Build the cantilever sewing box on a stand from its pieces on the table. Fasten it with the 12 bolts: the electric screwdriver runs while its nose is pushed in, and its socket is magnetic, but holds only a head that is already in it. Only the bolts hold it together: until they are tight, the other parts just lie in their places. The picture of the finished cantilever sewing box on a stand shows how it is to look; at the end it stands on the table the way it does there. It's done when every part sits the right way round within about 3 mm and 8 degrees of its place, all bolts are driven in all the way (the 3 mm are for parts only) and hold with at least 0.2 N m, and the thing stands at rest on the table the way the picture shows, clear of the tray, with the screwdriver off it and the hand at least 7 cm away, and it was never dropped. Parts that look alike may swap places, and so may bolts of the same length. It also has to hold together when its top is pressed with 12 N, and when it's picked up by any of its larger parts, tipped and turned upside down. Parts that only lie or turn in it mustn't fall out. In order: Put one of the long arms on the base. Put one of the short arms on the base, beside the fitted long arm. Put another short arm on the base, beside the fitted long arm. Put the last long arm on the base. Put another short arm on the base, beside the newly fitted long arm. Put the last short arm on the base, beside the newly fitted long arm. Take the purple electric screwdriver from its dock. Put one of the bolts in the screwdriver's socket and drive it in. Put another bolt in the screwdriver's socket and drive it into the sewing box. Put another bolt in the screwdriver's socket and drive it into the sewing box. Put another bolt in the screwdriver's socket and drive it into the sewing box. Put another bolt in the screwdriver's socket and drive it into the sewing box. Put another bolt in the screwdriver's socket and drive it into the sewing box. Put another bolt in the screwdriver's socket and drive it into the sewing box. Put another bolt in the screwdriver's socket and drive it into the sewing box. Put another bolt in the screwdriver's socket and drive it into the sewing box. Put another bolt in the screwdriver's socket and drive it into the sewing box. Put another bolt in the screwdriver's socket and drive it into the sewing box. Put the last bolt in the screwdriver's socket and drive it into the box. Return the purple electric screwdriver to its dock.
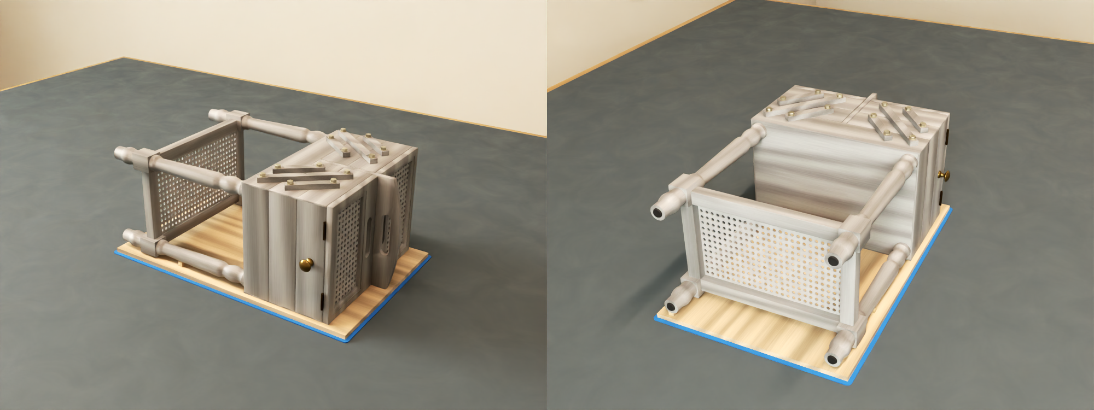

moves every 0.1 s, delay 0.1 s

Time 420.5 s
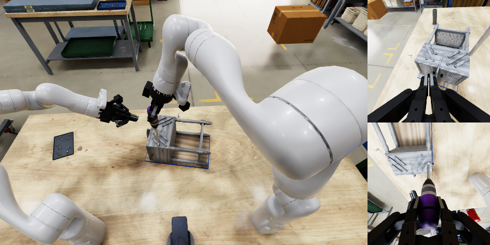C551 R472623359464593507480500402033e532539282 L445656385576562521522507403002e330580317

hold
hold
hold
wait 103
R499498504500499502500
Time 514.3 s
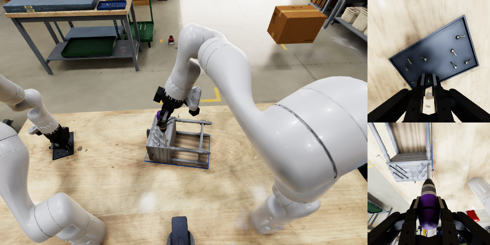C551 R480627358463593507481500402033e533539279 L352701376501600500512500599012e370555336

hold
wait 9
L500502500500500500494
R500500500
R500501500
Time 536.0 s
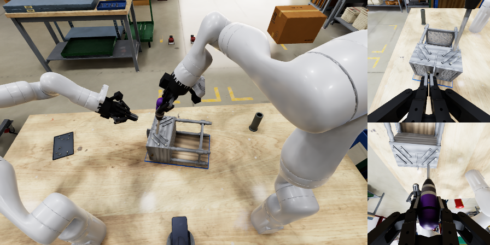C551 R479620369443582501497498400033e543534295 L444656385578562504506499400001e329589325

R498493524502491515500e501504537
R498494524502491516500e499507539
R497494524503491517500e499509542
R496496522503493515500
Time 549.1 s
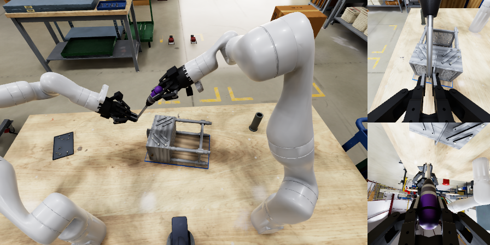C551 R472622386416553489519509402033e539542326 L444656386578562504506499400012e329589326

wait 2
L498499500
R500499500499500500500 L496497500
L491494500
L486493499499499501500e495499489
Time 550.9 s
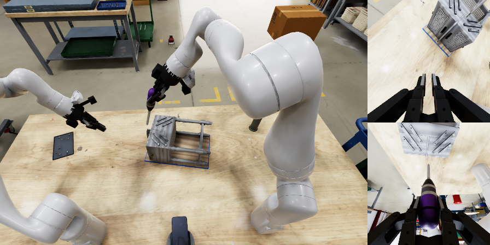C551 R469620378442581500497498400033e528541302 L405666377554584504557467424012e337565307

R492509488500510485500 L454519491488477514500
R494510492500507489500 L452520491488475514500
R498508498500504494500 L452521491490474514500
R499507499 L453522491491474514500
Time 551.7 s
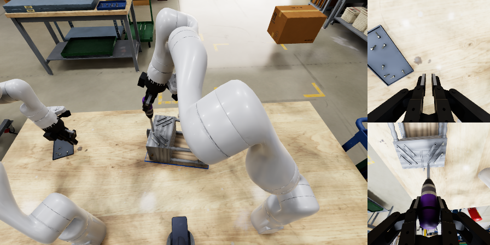C551 R465625373463592507481500402033e513550291 L367684370516599501598484493012e354552310

L471520495498484510500
L480518496499488507500
L491514498499494504500
L499510499500498502500
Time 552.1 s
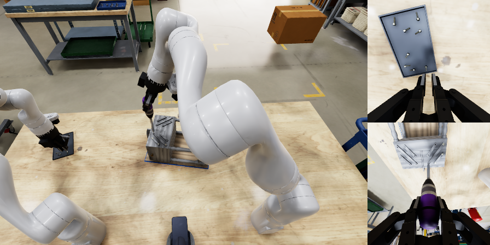C551 R466625374463592507481500402033e513550291 L353692367503600500598497519012e357552317

L501505500
hold
hold
hold
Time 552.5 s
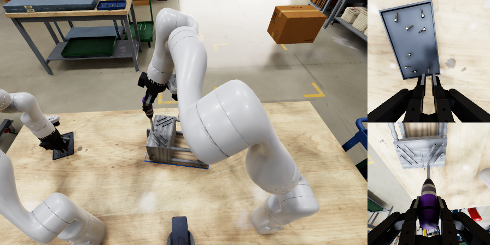C551 R466625374463592507481500402033e513550292 L353695367501600500598499521012e357553319

hold
hold
hold
hold
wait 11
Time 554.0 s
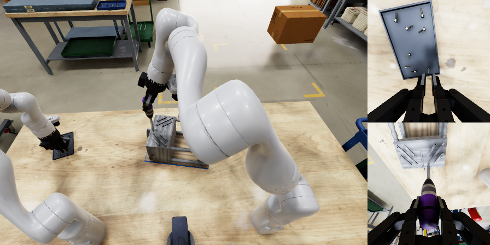C551 R466625374463592507481500402033e513550292 L353695367501600500598499520012e358553319

hold
hold
hold
hold
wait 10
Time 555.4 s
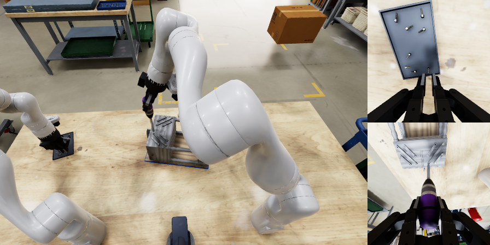C551 R466625374463592507481500402033e513550292 L353695367501600500598499520012e358553319

hold
hold
hold
hold
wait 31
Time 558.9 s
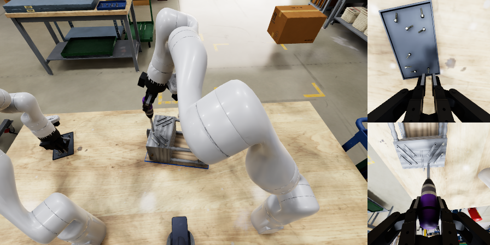C551 R466625374463592507481500402033e513550292 L353695367501600500598499520012e358553319

hold
hold
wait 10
L500501500
R501500499 L500502502
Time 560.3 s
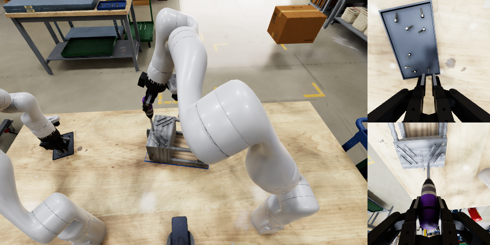C551 R466625374463592507481500402033e513550292 L353695367501600500598499520012e358553319

R501501498 L499505503500501500500
R500502498 L498508505500502500500
R499503499 L498509505500502500500
R500504499 L500507505
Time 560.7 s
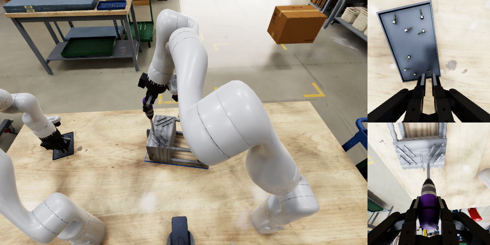C551 R466626373463592507481500402033e513550291 L353697368501600500598499519012e356554320

R501504499 L500505503500501501500
L500504501
L500503500
R500499500499500499500 L500503499
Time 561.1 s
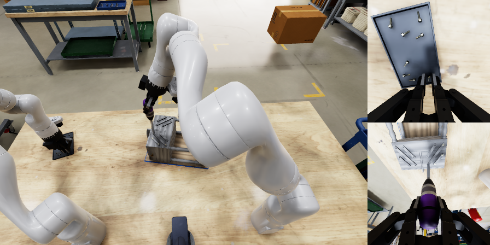C551 R466627373462592508481500402033e513551291 L352699369500600500598500517012e356556323

L501504499
L500504500
L500503500
L500501501
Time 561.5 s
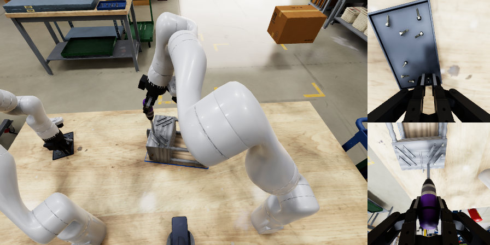C551 R466627373463593507481500402033e513551291 L353701369500600500598500518012e356557324

hold
hold
hold
hold
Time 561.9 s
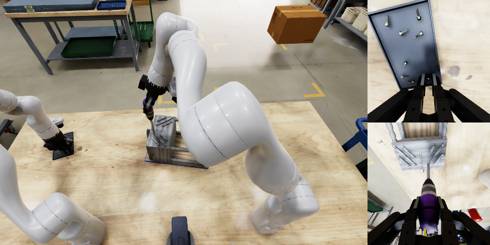C551 R466627373463593507481500402033e513551291 L353701369500600500598500518012e356557324

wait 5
L499501501500500500494
R500500500
R500501500
R500502500 L500499501
R500503500
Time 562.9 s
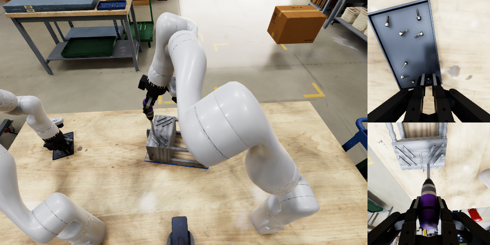C551 R466627373463593507481500402033e513551291 L353701369500600500598500517012e356557324

R500504500 L500502500
R500506500
R500507501
R499506500 L500502500
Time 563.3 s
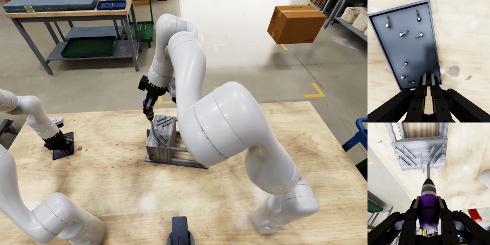C551 R466628373463593507481500402033e512551291 L353701369500600500598500518006e356557324

R499506500 L500502500500500500497
R499506499 L500502501
R499505498 L499502503
L498501506
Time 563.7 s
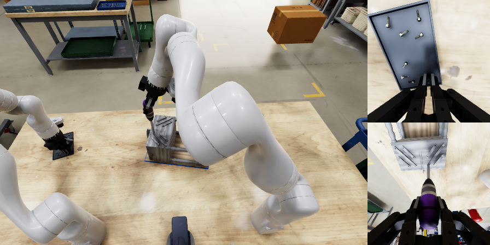C551 R465629373463593507481500402033e512551292 L353701369500600500598500518006e356557324

R500505498 L497501506
R500505498 L498501506
R500505499 L498501504
L499501503500500500506
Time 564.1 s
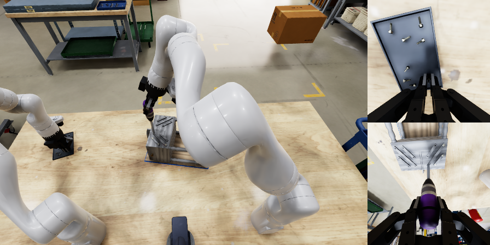C551 R466629373463593507481500402033e512551291 L351701372500600500598500518006e355558325

R500506500
hold
hold
hold
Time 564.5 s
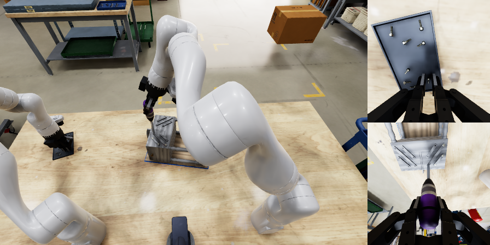C551 R466629373463593507481500402033e512551291 L351701372500600500598500518012e355558326

hold
hold
hold
hold
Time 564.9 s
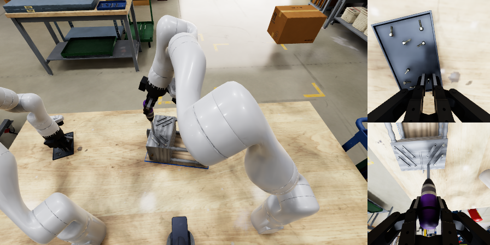C551 R466629373463593507481500402033e512551291 L351701372500600500598500518012e355558326

R500506499
L500499499
L500499497
R501505500 L501499496
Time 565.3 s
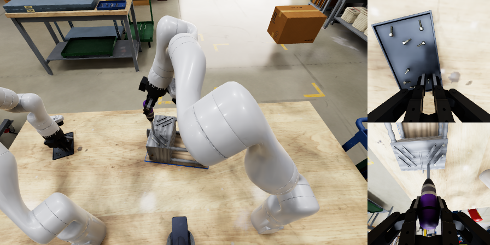C551 R466629373463593507481500402033e512551291 L351701372500600500598500518012e355558325

L501500495
R500505500 L501500494
R500506500 L501500495
L501500496
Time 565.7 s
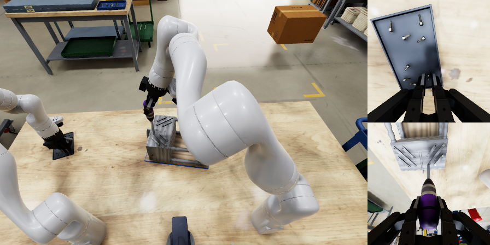C551 R466629373462592507481499402033e513551292 L352701370500600500598500518012e356557324

R500506500 L500501497
L500502498
R499505500 L500502500
hold
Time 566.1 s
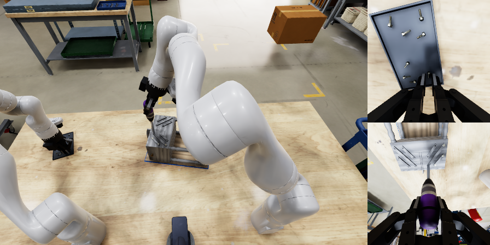C551 R466629373463593507481499402033e512551292 L352701369500600500598500518012e356557324

L500502500500500499488
R500506499
hold
hold
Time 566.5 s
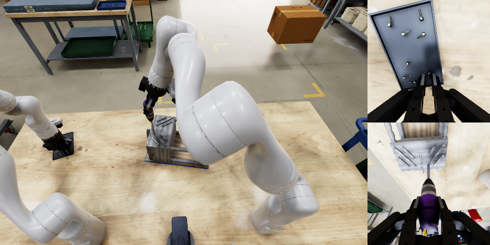C551 R466630373463593507481499402033e512551292 L352701369501600500598499518005e355557324

hold
hold
hold
hold
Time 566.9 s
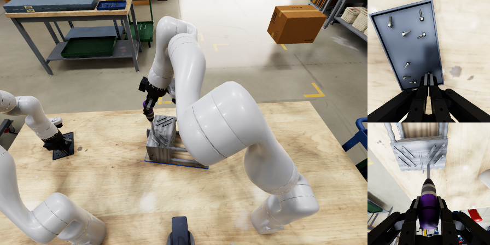C551 R466630373463593507481500402033e512551292 L352701369501600500598499518002e355557324

hold
hold
hold
hold
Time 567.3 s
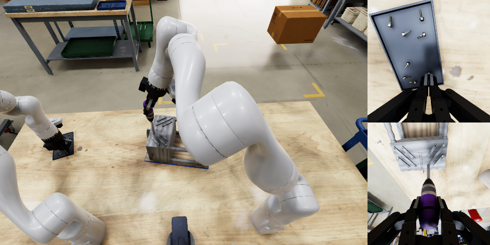C551 R466630373463593507481500402033e512551292 L352701369501600500598499518002e355557324

hold
hold
hold
hold
